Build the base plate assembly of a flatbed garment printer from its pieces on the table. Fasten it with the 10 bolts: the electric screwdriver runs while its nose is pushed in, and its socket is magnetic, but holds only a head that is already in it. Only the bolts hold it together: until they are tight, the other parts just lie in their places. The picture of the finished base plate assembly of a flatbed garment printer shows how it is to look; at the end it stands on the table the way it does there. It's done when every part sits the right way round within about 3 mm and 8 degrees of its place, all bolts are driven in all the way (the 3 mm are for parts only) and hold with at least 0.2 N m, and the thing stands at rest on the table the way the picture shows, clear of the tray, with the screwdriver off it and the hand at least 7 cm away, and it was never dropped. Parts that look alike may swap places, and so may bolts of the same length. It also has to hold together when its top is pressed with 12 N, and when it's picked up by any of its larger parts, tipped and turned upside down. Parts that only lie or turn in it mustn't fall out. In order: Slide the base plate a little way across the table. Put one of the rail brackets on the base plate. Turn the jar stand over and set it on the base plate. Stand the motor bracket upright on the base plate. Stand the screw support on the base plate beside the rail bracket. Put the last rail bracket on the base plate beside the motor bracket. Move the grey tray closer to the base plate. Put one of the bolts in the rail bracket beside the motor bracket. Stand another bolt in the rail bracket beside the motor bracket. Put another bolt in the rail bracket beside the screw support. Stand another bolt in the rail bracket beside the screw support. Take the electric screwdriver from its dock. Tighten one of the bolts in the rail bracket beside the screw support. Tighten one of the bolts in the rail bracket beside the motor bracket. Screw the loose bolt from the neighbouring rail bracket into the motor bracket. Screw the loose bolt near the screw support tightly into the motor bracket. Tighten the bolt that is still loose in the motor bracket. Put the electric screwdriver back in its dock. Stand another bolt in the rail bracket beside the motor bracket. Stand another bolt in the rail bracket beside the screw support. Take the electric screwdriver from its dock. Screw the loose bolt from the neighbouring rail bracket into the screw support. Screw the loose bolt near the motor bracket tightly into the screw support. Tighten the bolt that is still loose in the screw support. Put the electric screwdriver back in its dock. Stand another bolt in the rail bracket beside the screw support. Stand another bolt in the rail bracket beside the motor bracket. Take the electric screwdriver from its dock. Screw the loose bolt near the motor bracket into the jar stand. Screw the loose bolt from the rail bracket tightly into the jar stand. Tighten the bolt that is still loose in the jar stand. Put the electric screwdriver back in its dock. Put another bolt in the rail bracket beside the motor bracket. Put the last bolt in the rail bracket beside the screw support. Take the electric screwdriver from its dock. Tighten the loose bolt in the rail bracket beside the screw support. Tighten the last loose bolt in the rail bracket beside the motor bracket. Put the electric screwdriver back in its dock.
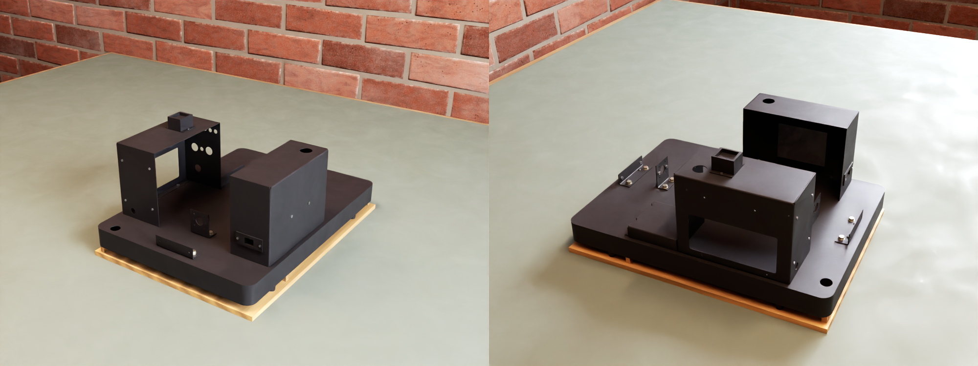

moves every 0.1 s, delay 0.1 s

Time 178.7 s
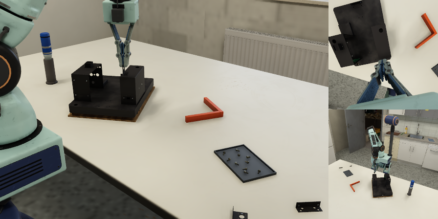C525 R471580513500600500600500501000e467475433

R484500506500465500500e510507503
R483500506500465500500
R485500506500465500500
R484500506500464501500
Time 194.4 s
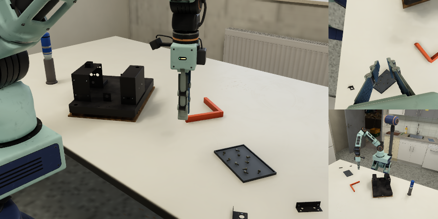C525 R521598451500600500519500598030e487489379

R521507455500500500503
R520508454499500500505
R519508452
R518509451e491509472
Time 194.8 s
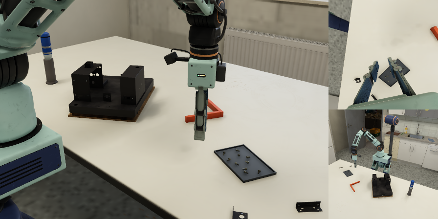C525 R530601430500600500518500598035e483492367

R516509452500501500500
R515509452500501500504
R514508452
R513508452
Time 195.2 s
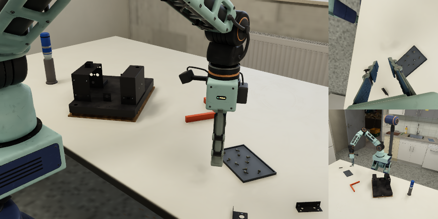C525 R536605412500600501519499598039e479496356

R511508456e491510481
R509507464
R506504474
R504502483499500500505
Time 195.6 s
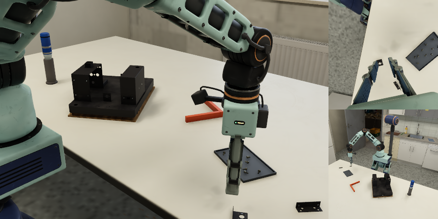C525 R541608394500600501519499598039e475500349

R502500493
R501500498
R500500500500500499497
hold
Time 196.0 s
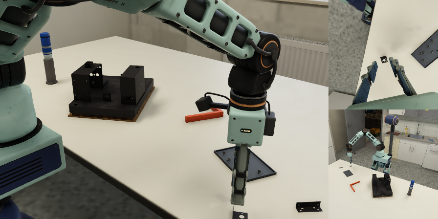C525 R541608391500600500519500598044e475500348

hold
hold
hold
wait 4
Re502487513
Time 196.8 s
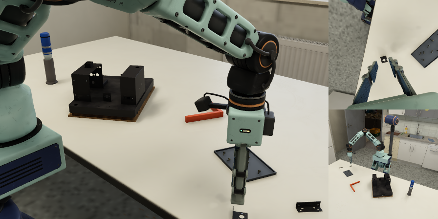C525 R541608391501600500519500598040e475499348

Re502475527
Re502472532
Re503476532
Re503479532
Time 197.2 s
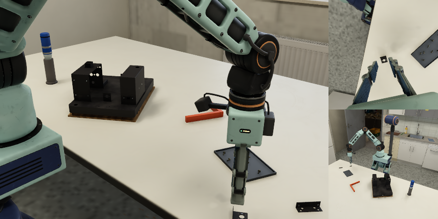C525 R541608391501600500519500598040e475490358

Re504476540
R501498501499500500500e503482535
Re503488529
Re502489528
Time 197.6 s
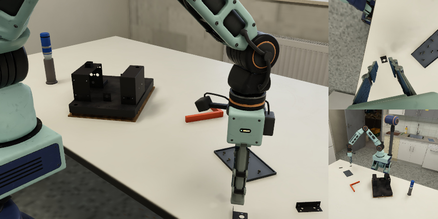C525 R541609391500600500519500598040e477482374

Re502490528
Re502493524
R500500500
hold
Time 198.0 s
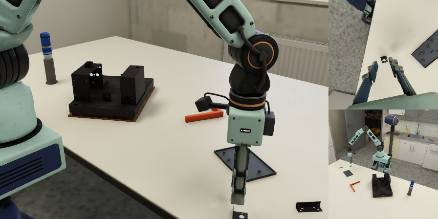C525 R541608391500600500519500598040e477479383

hold
hold
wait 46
R500503500
R500507500
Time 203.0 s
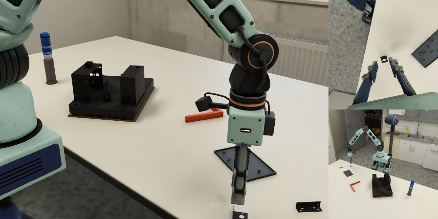C525 R541609391500600499519500598040e478479383

R500513501
R500517501
R500516500500501500500
R500512499
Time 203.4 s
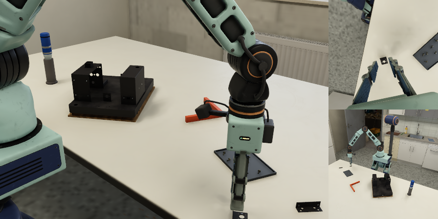C525 R541614391500600500519500598040e481482382

R500506500
hold
R501500500
hold
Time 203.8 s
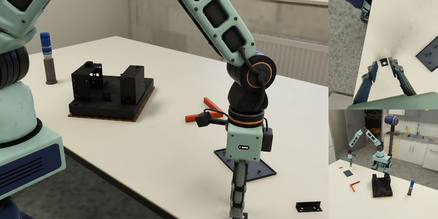C525 R542617391500600500520500598040e482483382

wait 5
R500502500
R500504501
R500506501
R500507500
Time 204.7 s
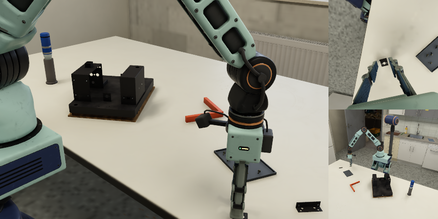C525 R542618391500600500520500598040e483484382

R500508500
R500508500
R500505500
R500503499
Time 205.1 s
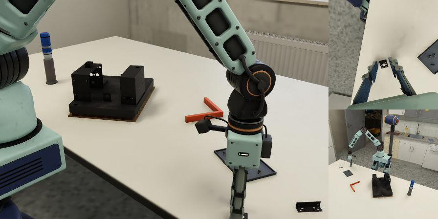C525 R542621391500600500520500598040e485485382

hold
hold
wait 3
R500500500501500500480
hold
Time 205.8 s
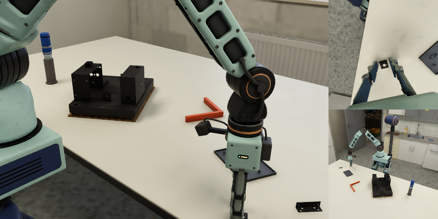C525 R542622391500600500520500598040e485486382

R500500500500500500500
hold
hold
hold
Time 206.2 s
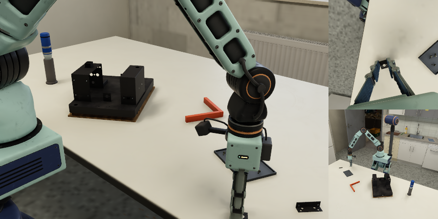C525 R542622391500600500520500598027e485486382

R500500500500500500490
hold
hold
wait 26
R500497500
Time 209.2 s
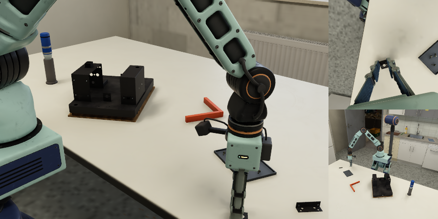C525 R542622391500600500520500598027e485486382

R500492500
R499486503500503500500
R498482507500507500500
R496481515500514500500
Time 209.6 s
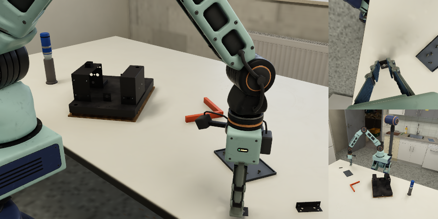C525 R541615393501600500528500596027e482482383

R494482523500521500500
R492486531500528500500
R491490536500533501500
R491491538500536501500
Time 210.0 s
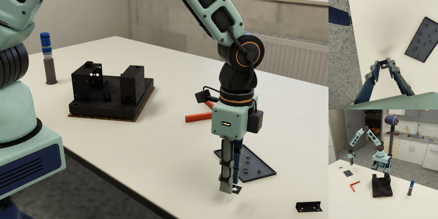C525 R537609407500600500567500574027e478477394

R491491537500535500500
R491491537500536500500
R490492537500537501500
R490492535500536501500
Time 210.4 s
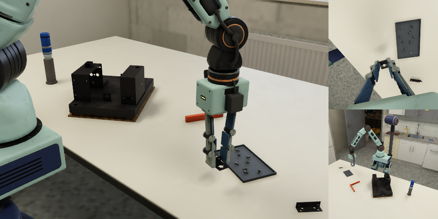C525 R534606422500600500594500535027e474473406

R491492535500536500500
R491492534500536500500
R490492533500536500500
R489492531501536500500
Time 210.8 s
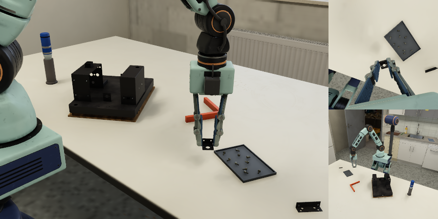C525 R529602436500600500598500481027e470471417

R488492531501537500500
R488491531500537500500
R488491531500536501500
R488490531500537501500
